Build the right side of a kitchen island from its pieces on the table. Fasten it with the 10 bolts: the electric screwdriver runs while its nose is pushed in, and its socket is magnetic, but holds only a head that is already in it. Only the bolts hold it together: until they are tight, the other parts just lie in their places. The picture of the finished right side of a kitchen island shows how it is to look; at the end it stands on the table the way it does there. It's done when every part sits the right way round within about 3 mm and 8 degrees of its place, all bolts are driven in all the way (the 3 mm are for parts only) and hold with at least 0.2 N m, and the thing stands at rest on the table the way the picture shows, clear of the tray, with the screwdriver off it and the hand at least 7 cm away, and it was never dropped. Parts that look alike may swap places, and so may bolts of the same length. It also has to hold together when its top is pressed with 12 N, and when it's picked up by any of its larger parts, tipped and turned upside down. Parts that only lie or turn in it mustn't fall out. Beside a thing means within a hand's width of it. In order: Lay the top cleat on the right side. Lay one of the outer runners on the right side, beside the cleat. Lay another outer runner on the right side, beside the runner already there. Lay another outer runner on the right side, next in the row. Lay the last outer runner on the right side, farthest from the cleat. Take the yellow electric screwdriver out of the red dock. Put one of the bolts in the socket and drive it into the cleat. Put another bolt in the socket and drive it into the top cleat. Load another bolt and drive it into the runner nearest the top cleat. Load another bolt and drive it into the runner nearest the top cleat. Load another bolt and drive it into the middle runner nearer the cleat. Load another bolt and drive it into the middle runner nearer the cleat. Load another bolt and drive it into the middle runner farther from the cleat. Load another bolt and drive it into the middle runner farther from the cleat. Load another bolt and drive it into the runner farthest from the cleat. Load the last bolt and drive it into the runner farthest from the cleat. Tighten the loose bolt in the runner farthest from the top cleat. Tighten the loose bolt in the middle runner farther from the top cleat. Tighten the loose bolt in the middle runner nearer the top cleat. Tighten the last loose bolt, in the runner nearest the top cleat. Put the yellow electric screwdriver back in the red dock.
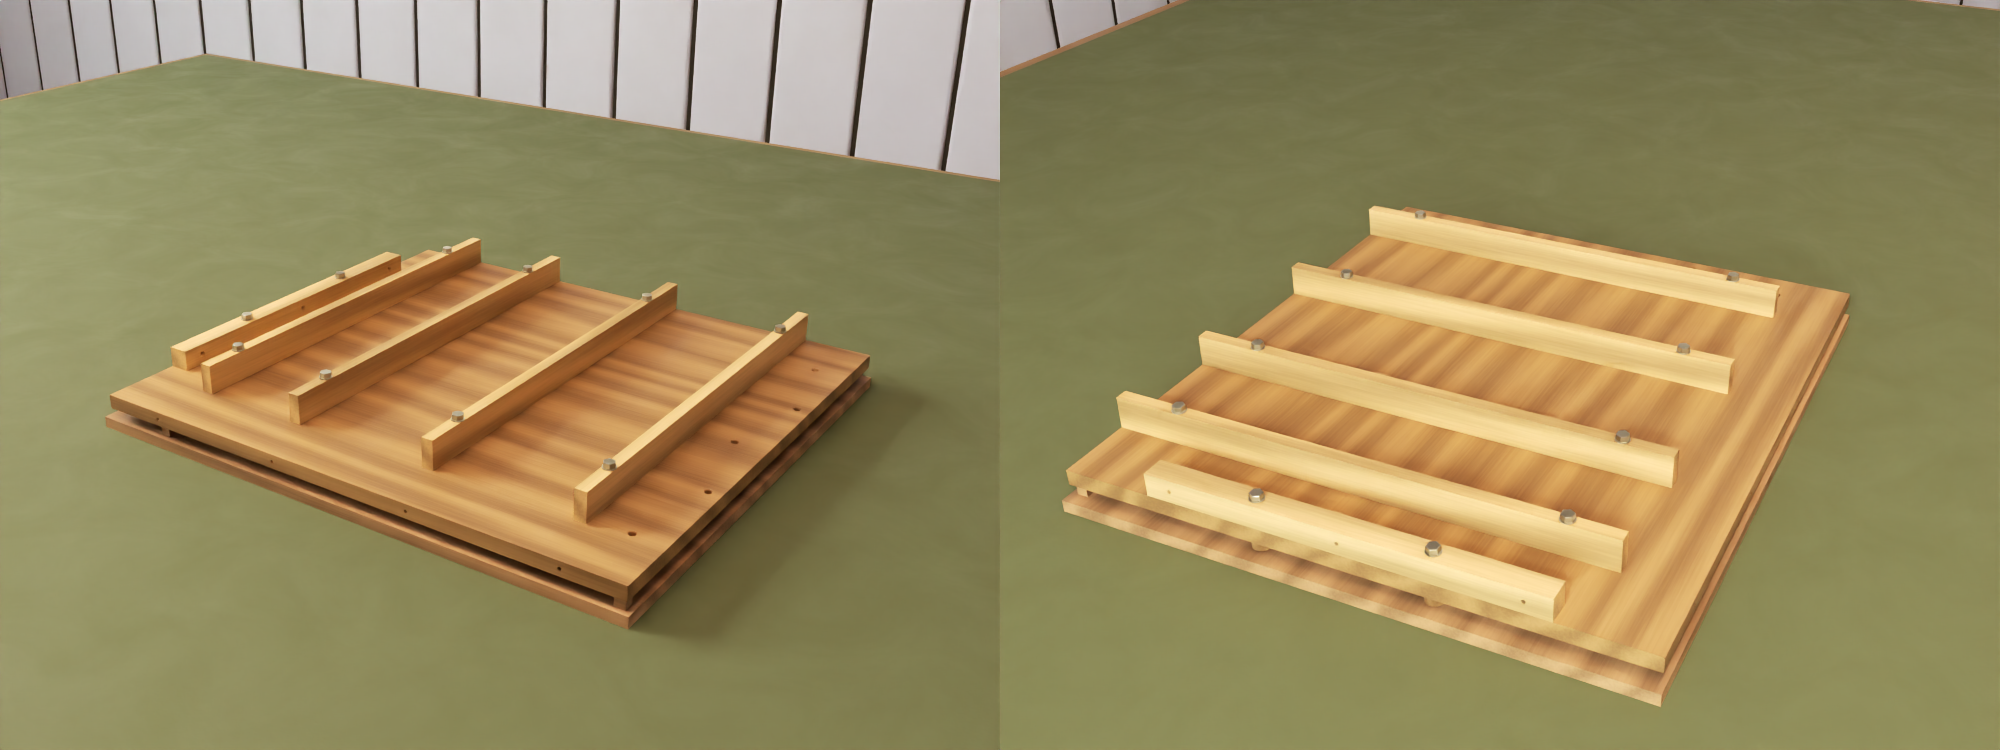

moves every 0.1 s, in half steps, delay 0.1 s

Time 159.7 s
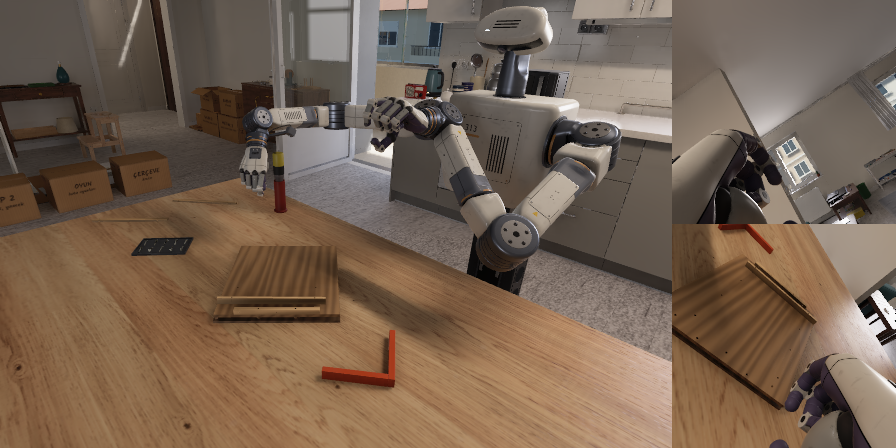C525 R443606529499600500503500400015t517526606i517568608m506544574r490540566l479539560e497561611 L512545457430550449537586534020t517478607i517429607m506456574r490460566l478461559e579592432

B503440487
B503447489
B503456491
B502469494
B501483497
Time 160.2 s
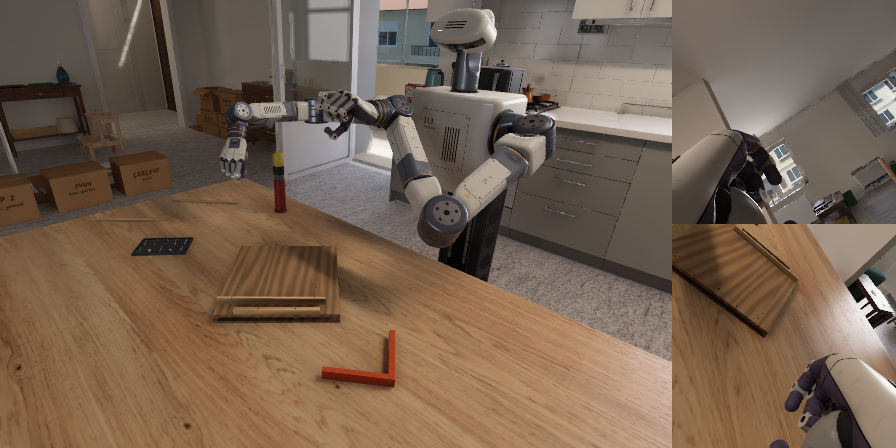C525 R423606557500600499499499400015t517526606i517568608m506544574r490540566l479539560e482561634 L489545482428550452539586532020t517478607i517429607m506456574r490460566l478461559e558592452

B501492498
B501488497
B502475494
B504460491
B505448489
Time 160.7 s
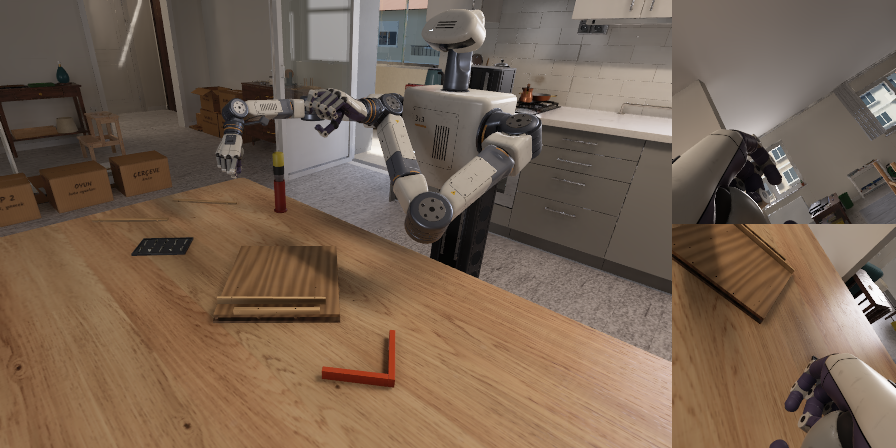C525 R418605564499600500497500400015t517526606i517568608m506544574r490540566l479539560e476561643 L484545489427550453539586532020t517478607i517429607m506456574r490460566l478461559e549592460

B506440487
B507435486
B508434486
B508437486
B508445488
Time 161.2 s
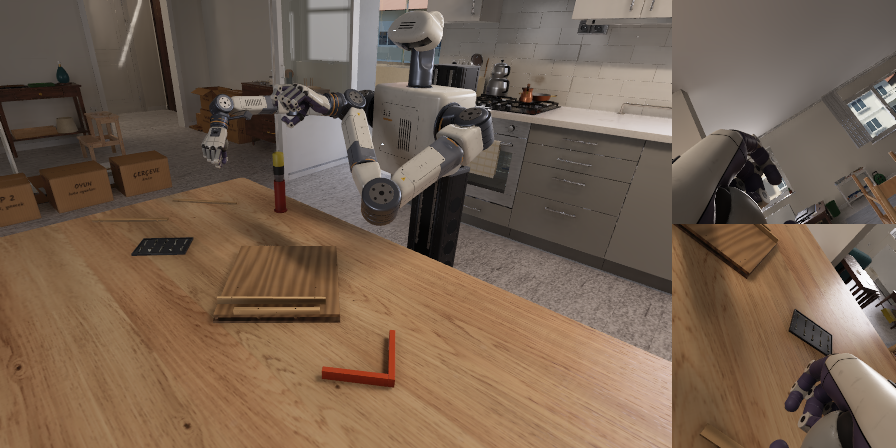C525 R395606596499600500492500400015t517526606i517568608m506544574r490540566l479539560e458561672 L458545518425550457540586530020t517478607i517429607m506456574r490460566l478461559e522592485

B507454490
B505466492
B503479495
hold
hold
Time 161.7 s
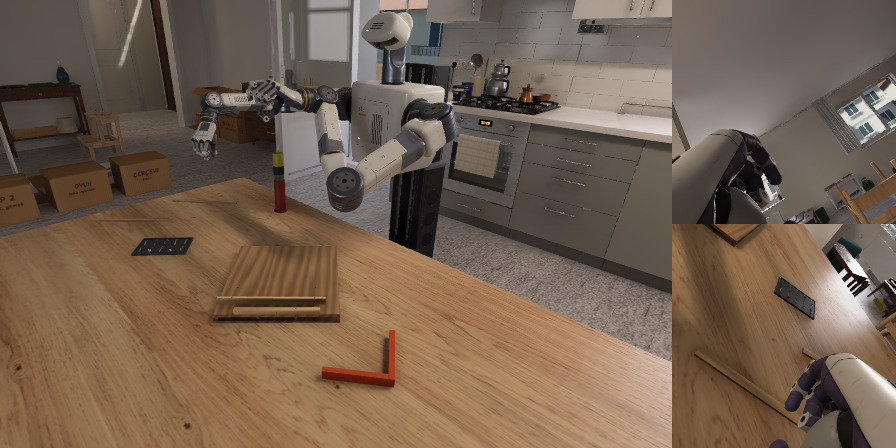C525 R382606616500600499489499401015t517526606i517568608m506544574r490540566l479539560e449561686 L442545536424550459542586529020t517478607i517429607m506456574r490460566l478461559e508592498

hold
hold
hold
hold
hold
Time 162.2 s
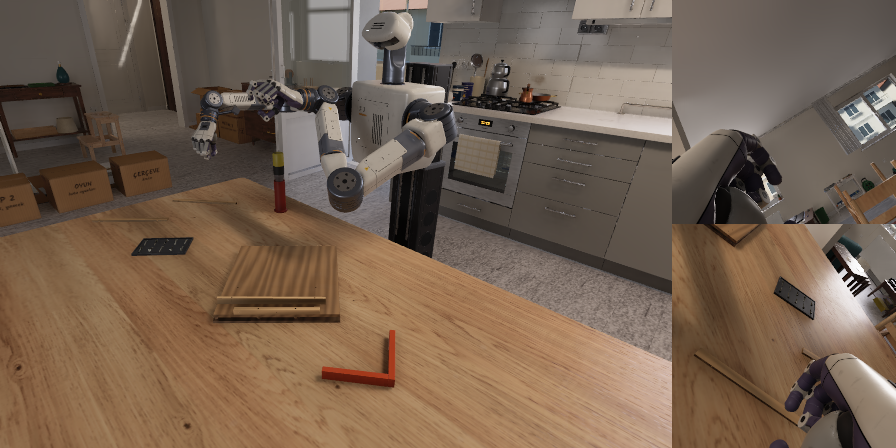C525 R383606615500600500490500401015t517526606i517568608m506544574r490540566l479539560e449561685 L443545535424550459541586529020t517478607i517429607m506456574r490460566l478461559e508592498

hold
hold
hold
hold
hold
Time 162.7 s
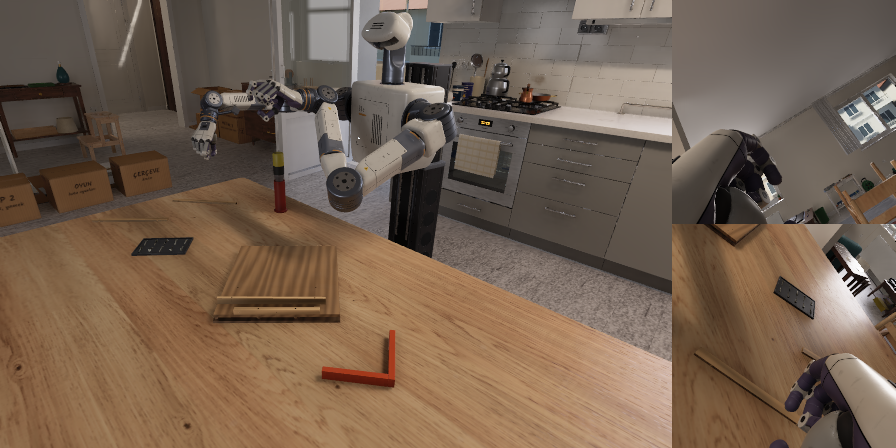C525 R383606615499600500490500401015t517526606i517568608m506544574r490540566l479539560e449561685 L443545535424550459541586529020t517478607i517429607m506456574r490460566l478461559e508592498

R500504500
R500524500
R500548500
R500572500
R499580502
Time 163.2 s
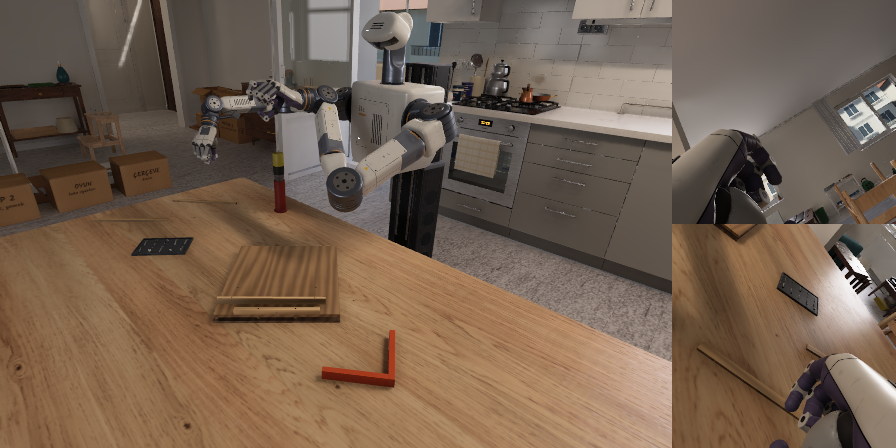C525 R383614615500600500490500401015t517526606i517568608m506544574r490540566l479539560e449563685 L443545535424550459541586529020t517478607i517429607m506456574r490460566l478461559e508592498

R499572502
R497552501498500499500
R498526499
hold
hold
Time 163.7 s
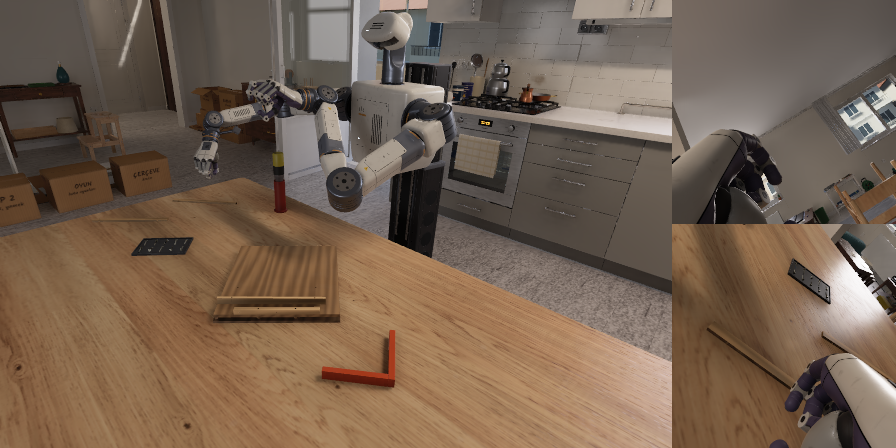C525 R383624615500600499490499401015t517526606i517568608m506544574r490540566l479539560e449566684 L443545535424550459541586529020t517478607i517429607m506456574r490460566l478461559e508592498

R502500501
hold
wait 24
R498504490
R492514470
R487528443
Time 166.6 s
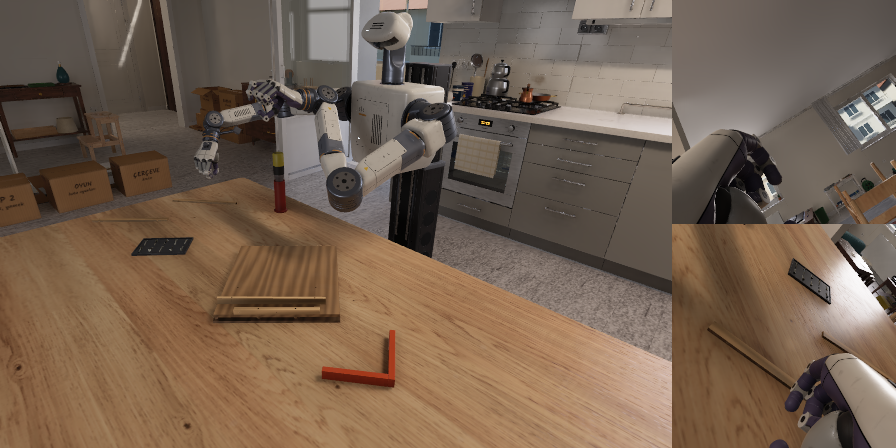C525 R383625614500600499490499401015t517526606i517568608m506544574r490540566l479539560e448566683 L443545535424550459541586529020t517478607i517429607m506456574r490460566l478461559e508592498

R481540418
R477548406501500503500
R478552408
R483552426e472528441
R492548456
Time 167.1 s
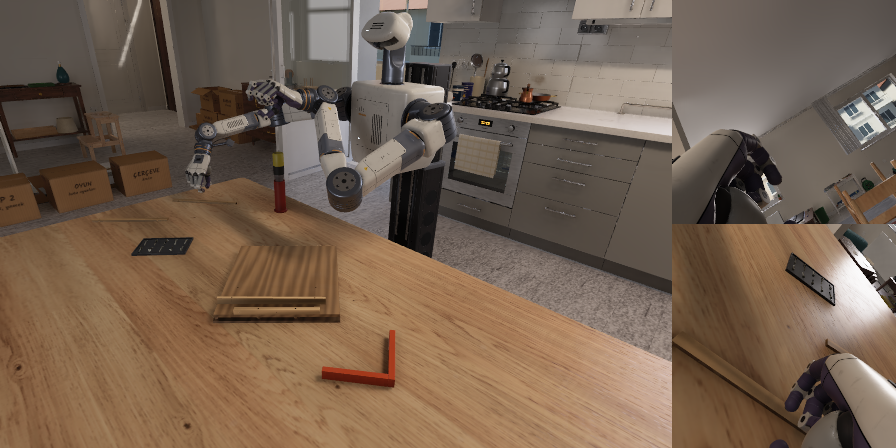C525 R378635595500600499490499401015t517526606i517568608m506544574r490540566l479539560e439575668 L443545535424550459541586529020t517478607i517429607m506456574r490460566l478461559e508592498

R497538483
R500524496
R500508500
hold
hold
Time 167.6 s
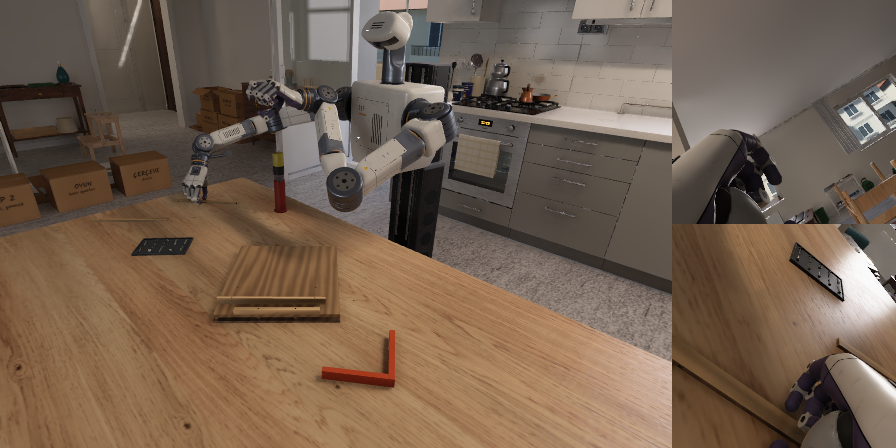C525 R377641591499600499490499401015t517526606i517568608m506544574r490540566l479539560e439577666 L443545535424550459541586529020t517478607i517429607m506456574r490460566l478461559e508592498

hold
R500502500
hold
R500506500
hold
R500506500
R500506500
Rt500505500i500496500
R500508500t500504499i500497499m500500499r500500499l500500499
Rt501508498i501493498m500500497r500500497l500500497
